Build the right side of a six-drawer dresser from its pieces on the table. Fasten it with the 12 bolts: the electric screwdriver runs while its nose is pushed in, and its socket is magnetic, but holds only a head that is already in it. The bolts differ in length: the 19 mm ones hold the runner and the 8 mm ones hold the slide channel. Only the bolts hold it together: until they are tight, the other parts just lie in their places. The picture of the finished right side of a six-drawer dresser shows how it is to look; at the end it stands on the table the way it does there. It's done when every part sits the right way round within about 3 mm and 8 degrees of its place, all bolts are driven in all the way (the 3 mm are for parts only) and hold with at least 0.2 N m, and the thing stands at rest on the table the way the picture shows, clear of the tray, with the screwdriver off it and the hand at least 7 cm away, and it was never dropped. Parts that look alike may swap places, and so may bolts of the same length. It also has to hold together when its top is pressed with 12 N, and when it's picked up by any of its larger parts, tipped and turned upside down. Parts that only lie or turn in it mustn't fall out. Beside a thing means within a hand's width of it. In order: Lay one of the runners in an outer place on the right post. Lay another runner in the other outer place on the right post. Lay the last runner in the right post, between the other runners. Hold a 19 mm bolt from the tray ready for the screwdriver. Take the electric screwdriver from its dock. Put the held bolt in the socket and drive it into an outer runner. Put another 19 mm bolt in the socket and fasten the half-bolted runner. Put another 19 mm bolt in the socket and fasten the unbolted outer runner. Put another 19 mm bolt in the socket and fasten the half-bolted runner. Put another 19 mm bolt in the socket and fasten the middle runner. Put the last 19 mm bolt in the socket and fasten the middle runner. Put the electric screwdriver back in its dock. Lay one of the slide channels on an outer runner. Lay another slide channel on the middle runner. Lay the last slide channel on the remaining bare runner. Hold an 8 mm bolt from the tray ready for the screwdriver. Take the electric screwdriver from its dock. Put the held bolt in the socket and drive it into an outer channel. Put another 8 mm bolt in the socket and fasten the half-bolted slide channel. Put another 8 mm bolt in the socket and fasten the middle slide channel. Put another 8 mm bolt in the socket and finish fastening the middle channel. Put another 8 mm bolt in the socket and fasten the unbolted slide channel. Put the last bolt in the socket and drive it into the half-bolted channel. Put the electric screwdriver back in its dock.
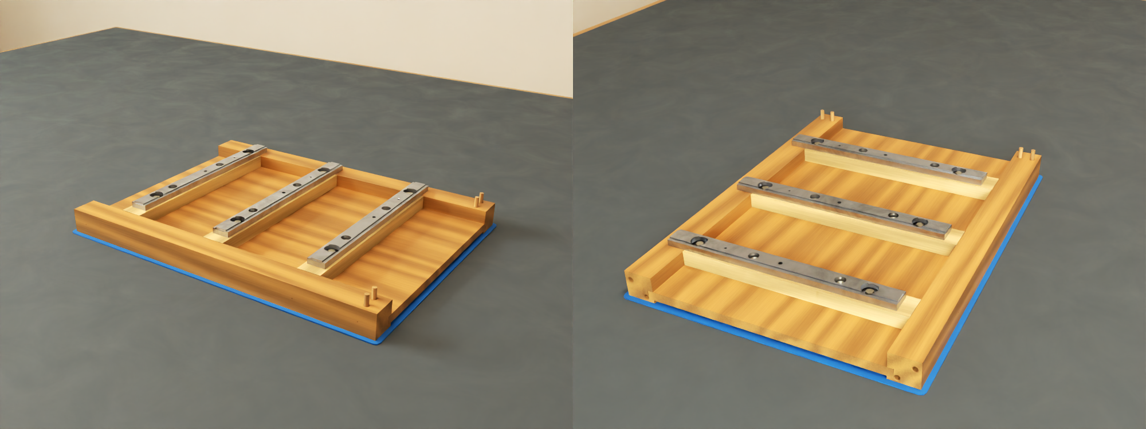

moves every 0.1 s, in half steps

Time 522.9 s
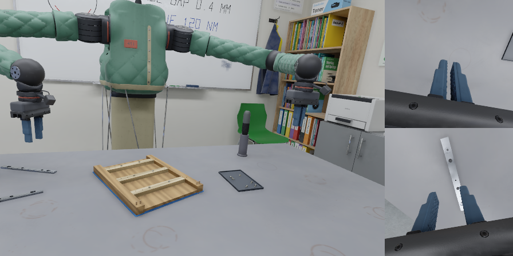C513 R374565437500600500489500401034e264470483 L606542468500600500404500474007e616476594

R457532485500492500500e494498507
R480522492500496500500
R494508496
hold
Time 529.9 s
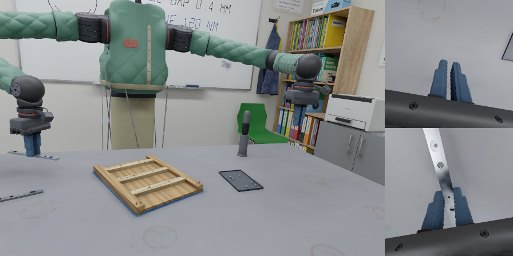C513 R377575436499600499476499403016e267473480 L606542468500600500404500474007e616476594

R590472517502574499500
R604488519502584499500e573534434
R609490519500586500500
R608490522500586500500
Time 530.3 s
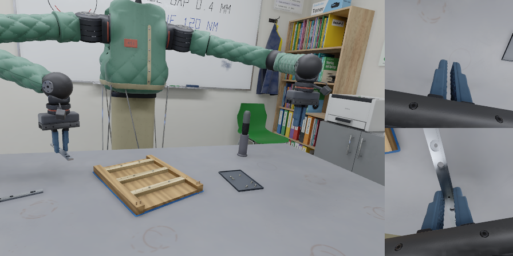C513 R399573439499600500425500434016e280479469 L606543468500600501404500474007e616476594

R602492524500586500500
R605492525499588498500e590546446
R603494522499586498500
R605494521500586500500
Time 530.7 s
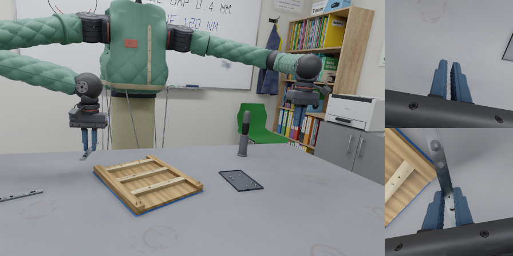C513 R422572444500600501400500493016e297489458 L606542468500600500404500474007e616476594

R606496523500588500500e602552458
R603494522500588500500
R606492523500588500500
R596502521500578500500e600550477
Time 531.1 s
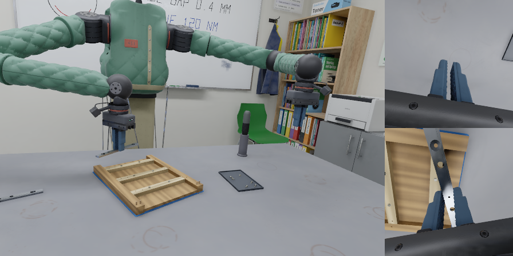C513 R445571449500600501416499554016e318500451 L606543468500600500404500474007e616476594

R582518519499570498500
R553534514499548498500
R522542509
R504530503500504500500
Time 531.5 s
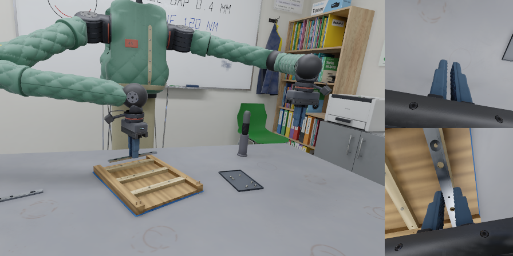C513 R455579451500600501434500575016e329509450 L606543468500600500404500474007e616475594

hold
R498498501
hold
hold
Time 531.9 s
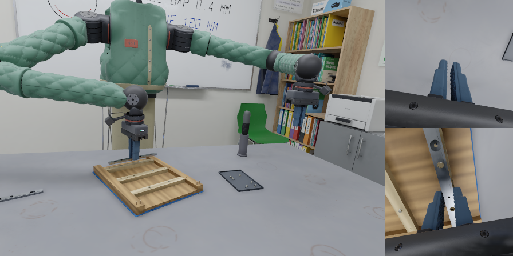C513 R455580451500600501434499575016e330510451 L606542468500600500404500474007e616476594

hold
hold
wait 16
R496500502
R496504500
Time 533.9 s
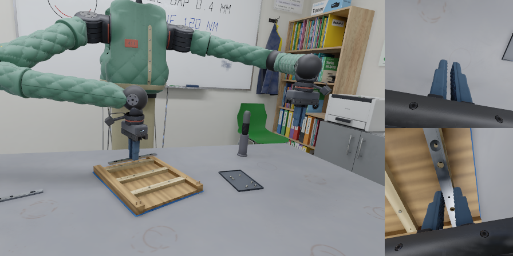C513 R455580451500600501434499575016e330510451 L606542468500600500404500474007e616476594

R497506499
R497508499
R498510501
R498508501
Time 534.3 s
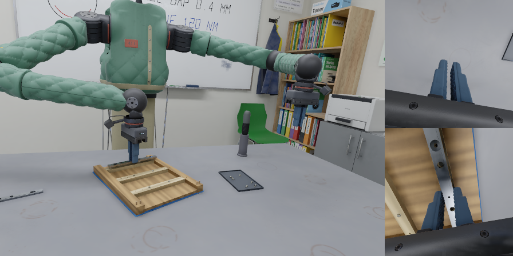C513 R455582451500600501434499575016e330511451 L606542468500600500404500474007e616476594

R498504501
R496502502
R496502502
R498502501
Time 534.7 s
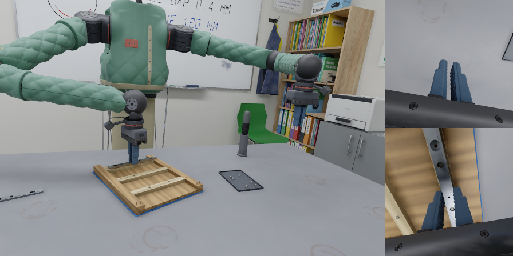C513 R455583451500600501434500575016e330511451 L606542468500600500404500474007e616476594

R499502503
R499502503
hold
R496500502
hold
R496502502
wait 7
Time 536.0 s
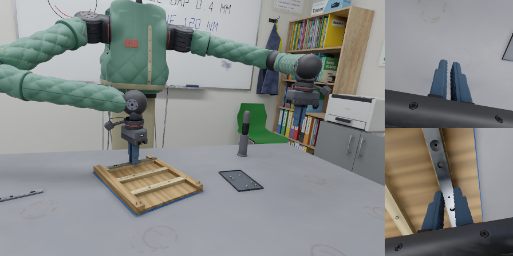C513 R455584451500600501434500575016e330511451 L606543468500600500404500474007e616476594

Re502598555
hold
R496502502
hold
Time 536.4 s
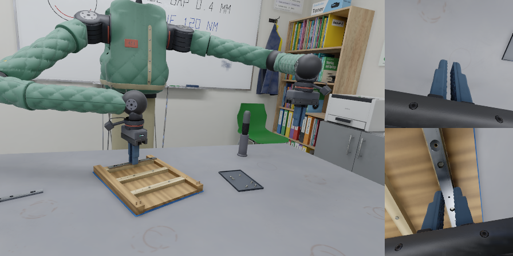C513 R455584451500600501434500575016e329523458 L606542468500600500404500474007e616476594

hold
hold
hold
hold
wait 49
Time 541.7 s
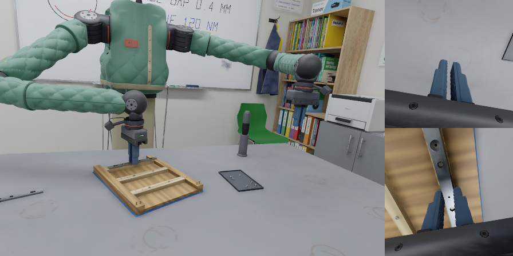C513 R455584451500600501434500575016e329523458 L606542468500600500404500474007e616476594

hold
R496498502
R496498502500500500518
hold
R498496501
R498496501
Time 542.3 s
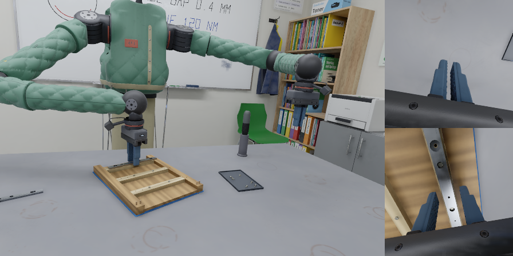C513 R455584451500600501434500575034e329523458 L606542468500600500404500474007e616476594

R498494501
R496474500
R491448495
R468444475
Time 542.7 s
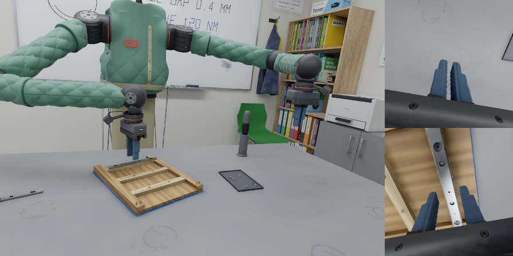C513 R454577450500600500434500575034e328521457 L606542468500600500404500474007e616475594

R441458455500502500500
R424472439
R419480432500502500500e443462505
R417486429
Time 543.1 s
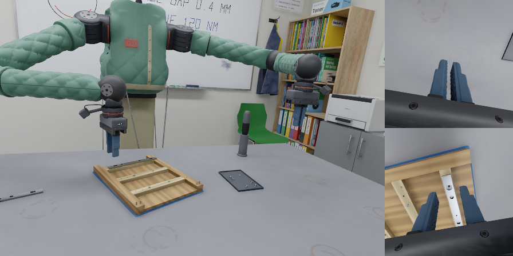C513 R438572437500600501435500576034e316514458 L606542468500600500404500474007e616475594

R416488427498502501500
R417490429
R418490430500502500500
R420490430
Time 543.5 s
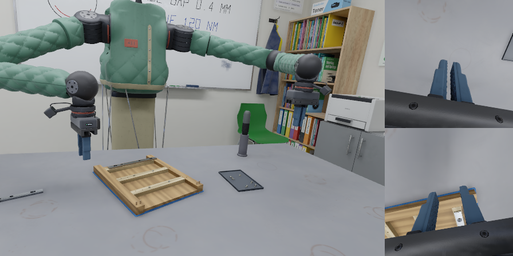C513 R421570421500600501436499577034e303507462 L606542468500600500404500474007e616475594

R416490425499502498500
R416490427e467472509
R417490429500502500500
R417488429
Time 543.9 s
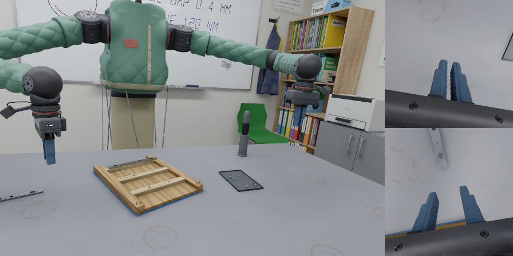C513 R404568405500600501437500578034e294500465 L606542468500600500404500474007e616475594

R417486429498502501500
R418488430
R423490435
R442502452500502500500
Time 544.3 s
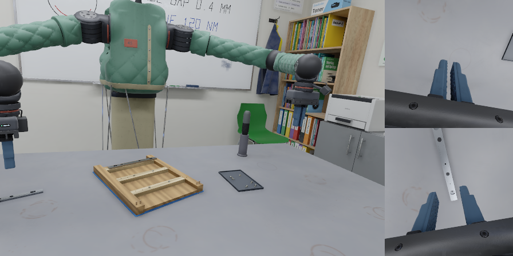C513 R387566391500600500438500578034e288496467 L606542468500600500404500474007e616475594

R461514470
R483514488
hold
R501498502
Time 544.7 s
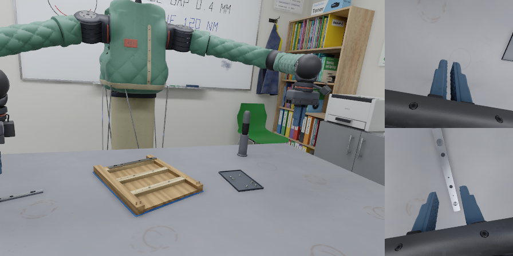C513 R384569388500600500438500579034e287496468 L606542468500600500404500474007e616475594

hold
hold
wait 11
R498500501
R499522503
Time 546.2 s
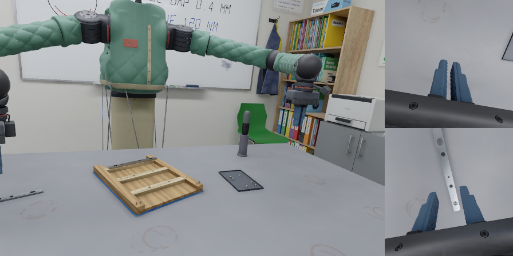C513 R384569388500600500438500579034e287496468 L606542468500600500404500474007e616475594

R499550503e519520493
R498572501
R497578499
R496568502
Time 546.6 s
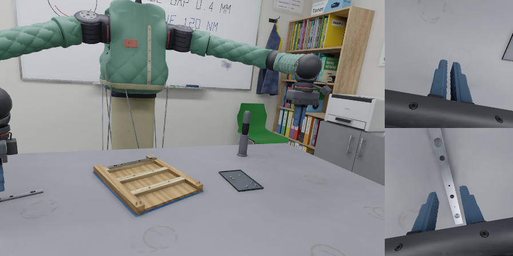C513 R384583388500600500438500579034e290501468 L606542468500600500404500474007e616476594

R496548502
R498520501
hold
hold
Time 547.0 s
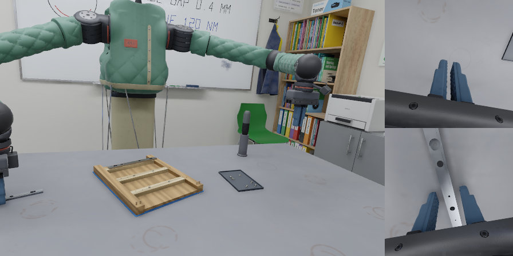C513 R384590388500600500438500579034e291503468 L606542468500600500404500474007e616475594

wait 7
R498498501500500500467
hold
hold
R499498503
hold
hold
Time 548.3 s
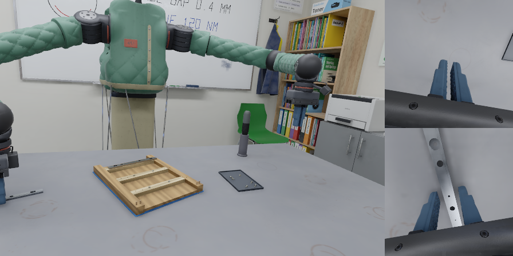C513 R384590388500600500438500579019e291503468 L606542468500600500404500474007e616476594

hold
hold
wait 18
R498478501
R501450502
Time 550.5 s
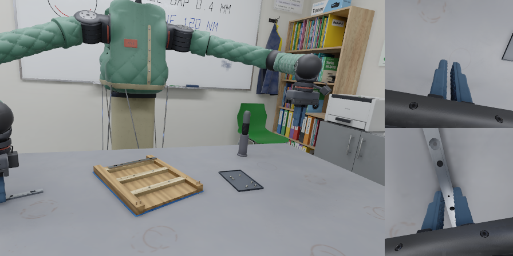C513 R384588388500600500438500579016e291503468 L606542468500600500404500474007e616476594

R515430508
R539424521
R564438532500498500500
R584468542e544508472
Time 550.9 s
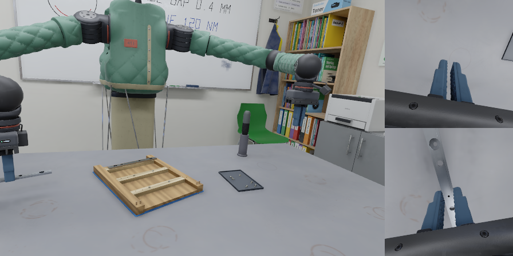C513 R392575392500600500438500578016e291500466 L606542468500600500404500474007e616475594

R595486550500498500500
R594490553
R592494554
R592492554500498500500
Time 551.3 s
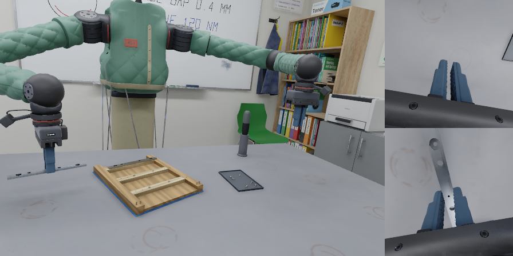C513 R412573402500600500437500578016e301503462 L606543468500600500404500474007e616475594

R594492553
R595492555
R596494554499498498500e576524473
R596494554
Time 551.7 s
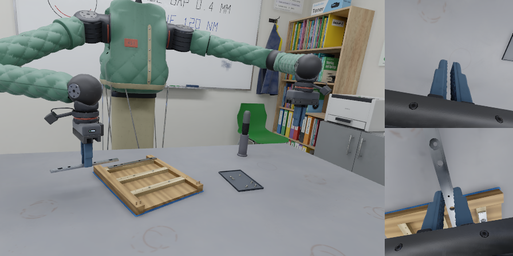C513 R433572413500600499436500577016e314509457 L606543468500600500404500474007e616475594

R596494552502498499500
R595492550
R592490549500498500500
R593492551
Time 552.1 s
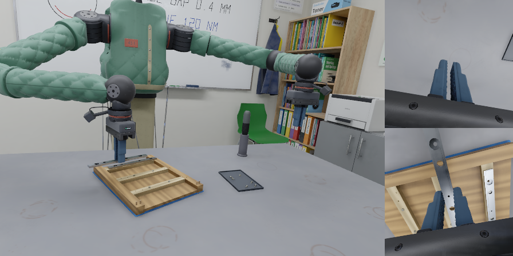C513 R454571424500600500435500576016e330513452 L606543468500600500404500474007e616475594

R591502552
R580518548e582524492
R553534532499498498500
R521542512
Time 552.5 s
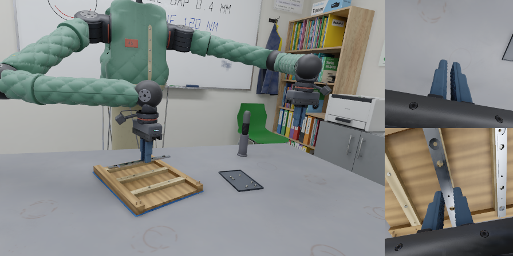C513 R470575433500600500435500576016e345518451 L606543468500600500404500474007e616475594

R501534502
R494516501
hold
hold
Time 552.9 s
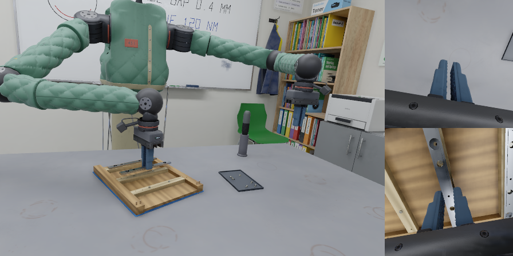C513 R471580433500600500434500576016e345520452 L606542468500600500404500474007e616475594

hold
hold
hold
hold
hold
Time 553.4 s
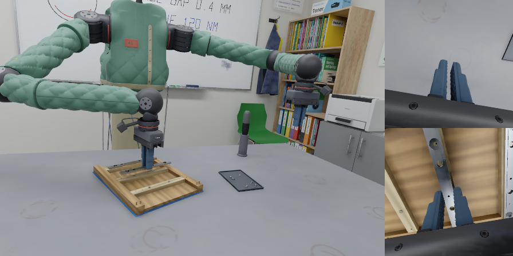C513 R471580433500600500434500576016e346520452 L606542468500600500404500474007e616475594

hold
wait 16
R499500503
R501504502
R501506502
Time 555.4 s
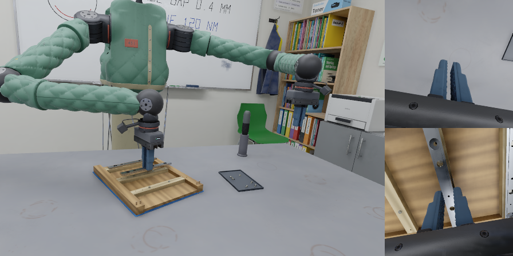C513 R471581433500600500434500576016e346521452 L606542468500600500404500474007e616475594

R498508501
R498508501
R498506501
R496504500
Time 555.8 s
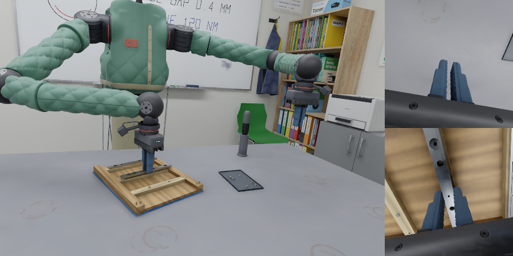C513 R471583433500600500434500576016e346522453 L606542468500600500404500474007e616475594

R496502500
R498500501
R500500500
R498502501
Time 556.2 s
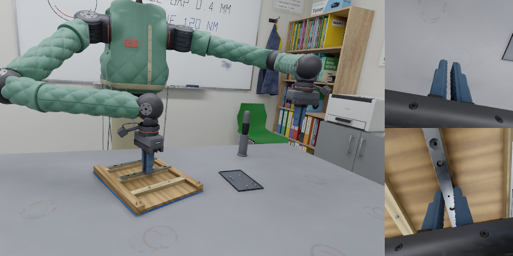C513 R471584433500600500435500576016e346522453 L606542468500600500404500474007e616475594

R499502503500500500500
hold
R497502504
R496502502
hold
R498500501
hold
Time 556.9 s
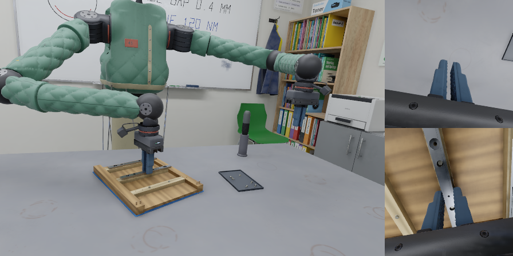C513 R471584433500600500435500576016e346522453 L606542468500600500404500474007e616475594

hold
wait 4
Re515546526
hold
hold
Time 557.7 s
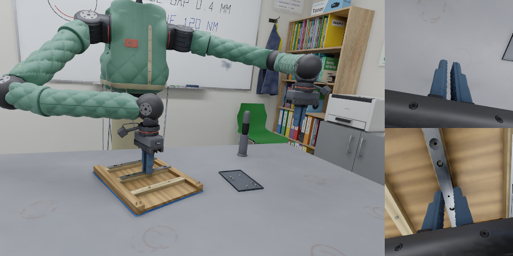C513 R471584433500600500435500576016e347527456 L606543468500600500404500474007e616475594

hold
hold
hold
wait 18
R498498501500500500518
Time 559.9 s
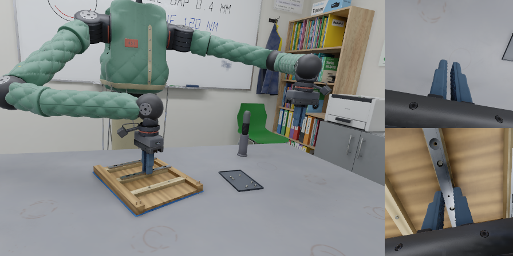C513 R471584433500600500435500576016e347527456 L606542468500600500404500474007e616475594

hold
hold
R498496501
R498488501
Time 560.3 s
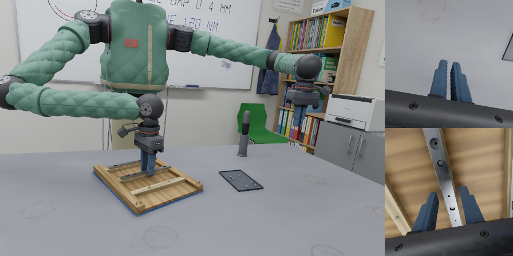C513 R471584433500600500435500576034e347527456 L606543468500600500404500474007e616475594

R496462502
R482444495
R449450478
R419468459
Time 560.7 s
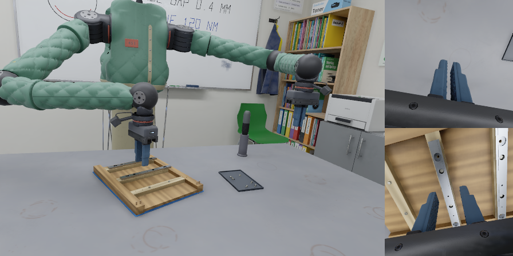C513 R464575430500600500435500576034e342524455 L606543468499600500404500474007e616475594

R404482452500498500500
R401490454
R401492454
R405492454
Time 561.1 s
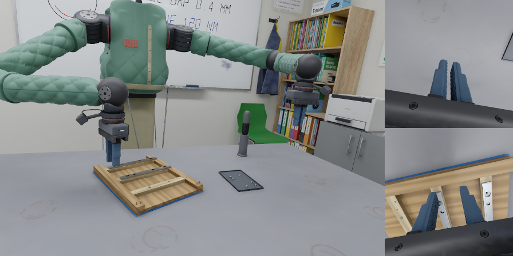C513 R444573420500600500434500575034e325518457 L606542468500600500404500474007e616475594

R402492452
R402492452500498500500
R400490452
R400490452e446468512
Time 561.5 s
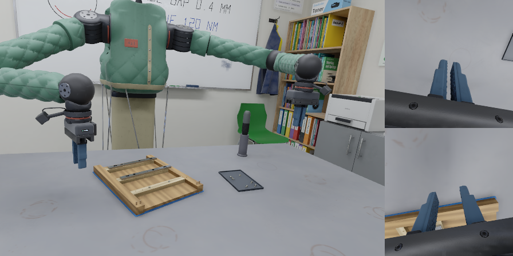C513 R423571409500600500433500574034e310512461 L606542468500600500404500474007e616475594

R403492453
R401492450
R402496452500498500500
R402494452
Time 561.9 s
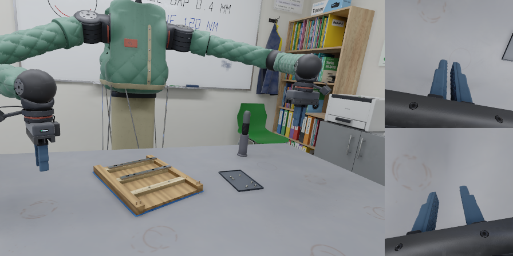C513 R402570399500600500432500574034e297506465 L606542468500600500404500474007e616475594

R399492455
R400490457
R402490456
R403492453500498500500
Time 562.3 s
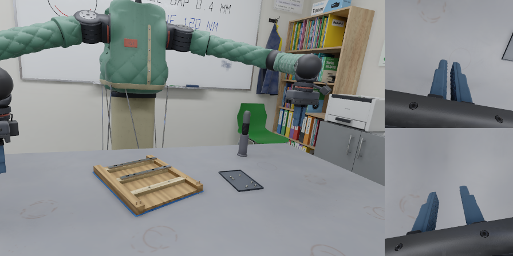C513 R382569389500600500432500574034e287500470 L606542468500600500404500474007e616475594

R402492452
R404490452
R404490452e485480505
R404492452
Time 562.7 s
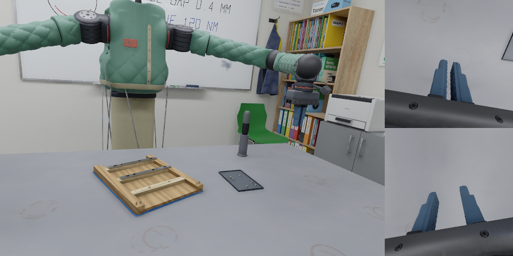C513 R361568378500600500432500573034e280495474 L606542468500600500404500474007e616475594

R401494454500498500500
R402496458
R402492458
R407490458
